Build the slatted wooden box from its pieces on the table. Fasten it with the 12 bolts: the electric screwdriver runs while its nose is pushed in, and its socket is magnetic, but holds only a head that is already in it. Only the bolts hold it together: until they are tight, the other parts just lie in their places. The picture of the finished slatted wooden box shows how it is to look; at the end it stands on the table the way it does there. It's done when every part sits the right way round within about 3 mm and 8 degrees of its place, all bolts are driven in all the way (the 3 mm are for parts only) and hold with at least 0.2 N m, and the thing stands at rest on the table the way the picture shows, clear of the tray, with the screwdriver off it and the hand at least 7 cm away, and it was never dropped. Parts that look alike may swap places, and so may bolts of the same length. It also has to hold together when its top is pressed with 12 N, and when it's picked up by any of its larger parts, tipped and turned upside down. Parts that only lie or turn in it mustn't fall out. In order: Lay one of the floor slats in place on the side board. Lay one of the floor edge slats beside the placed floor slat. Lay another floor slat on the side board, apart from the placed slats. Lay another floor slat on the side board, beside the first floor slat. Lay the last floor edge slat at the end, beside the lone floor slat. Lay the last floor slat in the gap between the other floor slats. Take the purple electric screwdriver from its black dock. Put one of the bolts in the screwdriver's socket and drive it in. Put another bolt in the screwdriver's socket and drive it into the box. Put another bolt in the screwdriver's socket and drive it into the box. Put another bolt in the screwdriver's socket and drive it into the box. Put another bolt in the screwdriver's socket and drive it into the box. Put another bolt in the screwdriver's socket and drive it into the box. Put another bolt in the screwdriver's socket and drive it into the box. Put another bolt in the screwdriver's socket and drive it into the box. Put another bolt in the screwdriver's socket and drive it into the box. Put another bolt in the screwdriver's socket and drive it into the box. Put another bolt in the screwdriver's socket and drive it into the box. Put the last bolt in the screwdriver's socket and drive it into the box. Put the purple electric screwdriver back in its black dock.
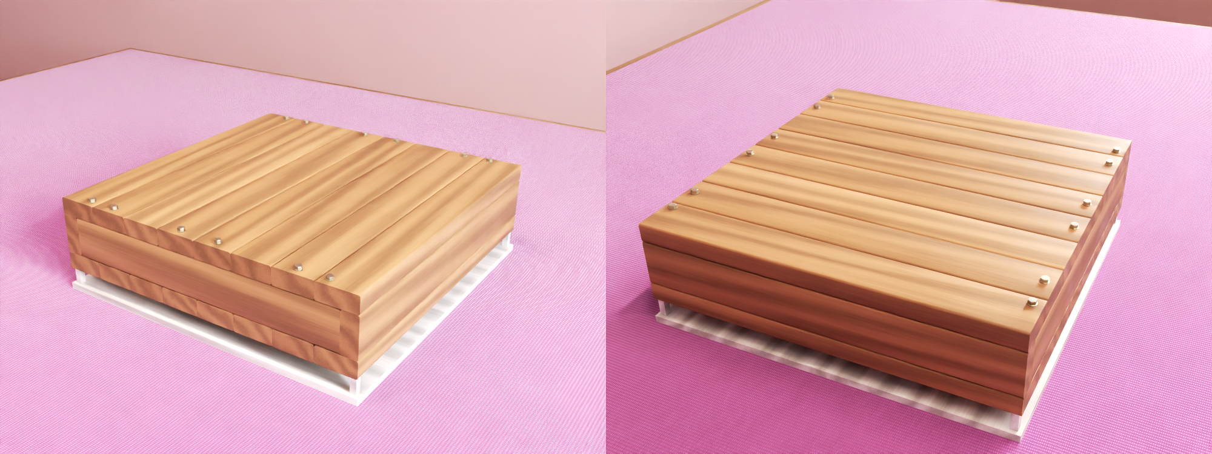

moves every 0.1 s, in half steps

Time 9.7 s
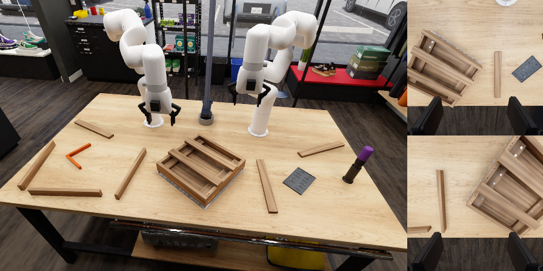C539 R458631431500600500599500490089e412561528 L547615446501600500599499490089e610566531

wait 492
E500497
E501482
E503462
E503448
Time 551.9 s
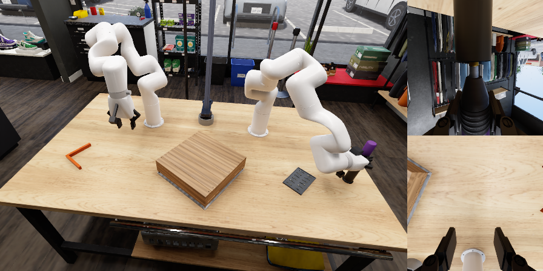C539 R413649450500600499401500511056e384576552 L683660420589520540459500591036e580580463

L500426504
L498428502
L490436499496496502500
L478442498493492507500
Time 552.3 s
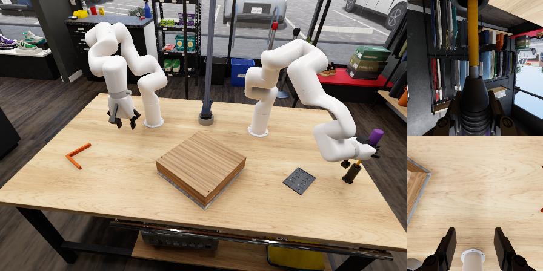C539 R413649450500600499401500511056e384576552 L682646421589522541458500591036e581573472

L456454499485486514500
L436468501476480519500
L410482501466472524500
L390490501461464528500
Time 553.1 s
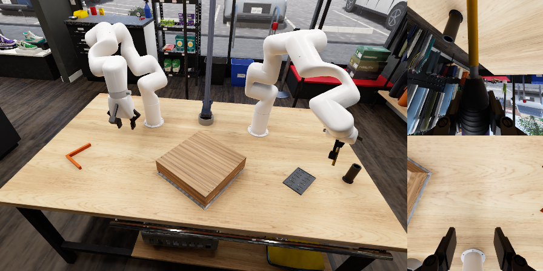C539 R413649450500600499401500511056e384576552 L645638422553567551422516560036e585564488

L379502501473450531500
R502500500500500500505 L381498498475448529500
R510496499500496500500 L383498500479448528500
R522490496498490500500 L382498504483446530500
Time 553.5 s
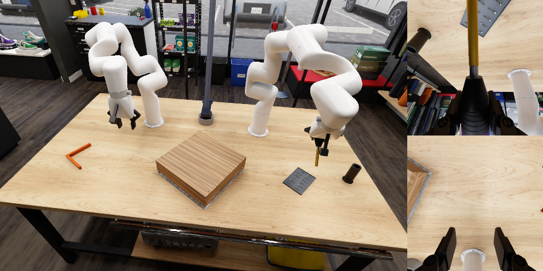C539 R414649450500600499400500510058e384576552 L621638423519584550404506527036e587563492

R543478489496484502500e496496480 L384498506489446529500
R563468483496476504497 L382500506493444529500
R582460477495466507500 L378498507497444528500
R592456474493462507500e513478450 L378494505499444530500
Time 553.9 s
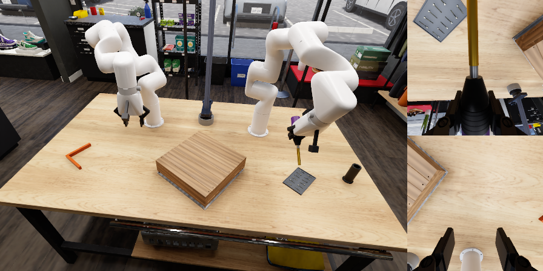C539 R426643447497600496400497493059e384574546 L597638425484588545401488488036e589561498

R600454471494458505500 L378494503503444530500
R602452473494454505500 L380496503507444529500
R602454475496450502500e528478445 L382496502511446529500
R600454475496448500500 L383494500515446529500
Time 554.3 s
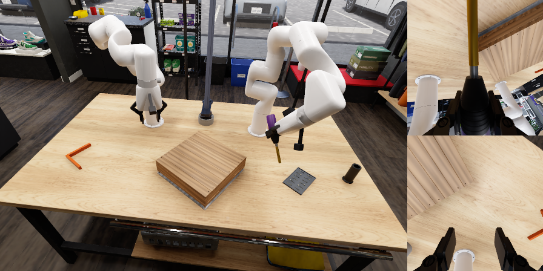C539 R447633441496600491408493461058e389569535 L572638425452580536417472452036e593561504

R596454474498448500500 L381498498519446528500
R598454476498446498500e545480451 L381502500521450530500e519500526
R602452473498442496500 L382500502523450530500
R600452472500442496500 L384496504525450530500
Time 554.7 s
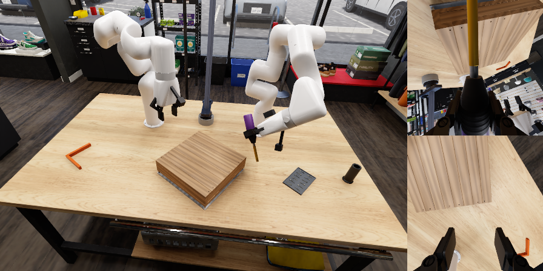C539 R467624436500599489430492429058e399564525 L547638425426563525446468422036e596560509

R598452472501442494500 L390490503529452529500
R596454472501440492500e575486466 L392490505531454529500
R597456470503438488500 L386492504533456531500
R596462474503438488500 L386494502535458530500
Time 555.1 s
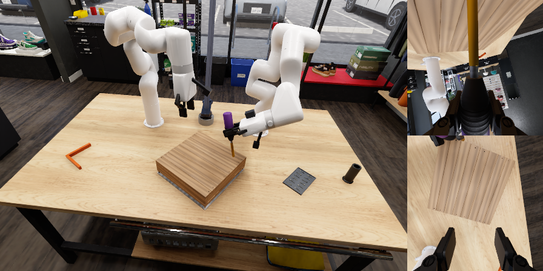C539 R488614430509599493467496406058e416561518 L524635426410542510480479404036e597560513

R586460477503444486500 L396498501533464529500
R578456478503450486500 L408500502529468525500
R558466482503464488500 L436500501520476520500
R541482488503476492500 L456500501514484515500
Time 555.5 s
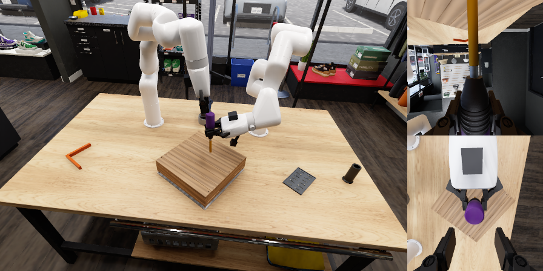C539 R505606426519598499502499400058e442563519 L506635426403524497503497400036e594560511

R517492490502488496500 L479500496507490507500
hold
hold
L500500500
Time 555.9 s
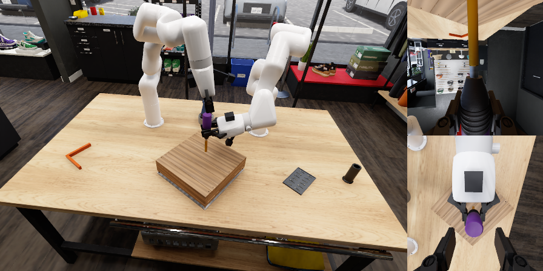C539 R507605425521598501508499400058e446564517 L503635426403521493507500400036e594560510

hold
hold
hold
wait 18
R500504502
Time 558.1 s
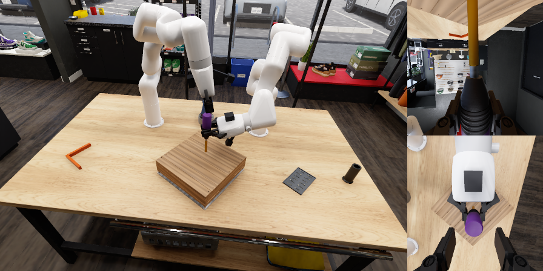C539 R507605425521598501507499400058e446564517 L503635426403521493507500400036e594560510

R500514502
R498528504
R498546504
R498556502e489496509
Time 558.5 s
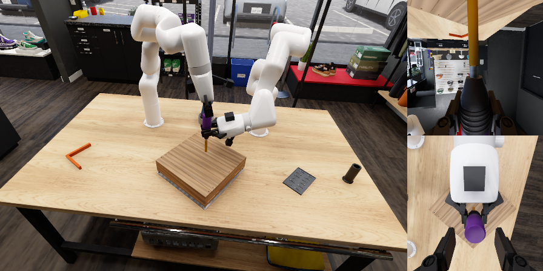C539 R506612426521598501507500400058e444564518 L503635426403521493507500400036e594560510

R500564502
R500556500
R498550498
R500538500
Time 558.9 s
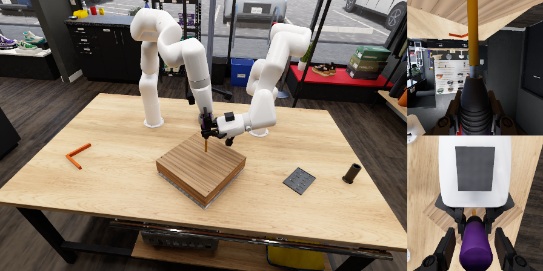C539 R507623426521598501507500400058e443563519 L503635426403522493507500400036e594560510

R498524498
R498512498
hold
hold
